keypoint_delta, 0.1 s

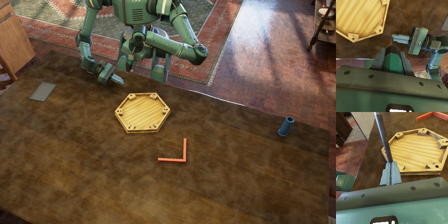R -251 1002 1055, 86 43 -27, -30 0 -95, 2. L -192 859 1034, -32 94 11, -86 -34 37, 34. Base. Camera 1111, 0 77 64, 100 0 0

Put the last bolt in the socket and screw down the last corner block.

R501500500504499514495499486 L500501500528511489470488514 B500500500
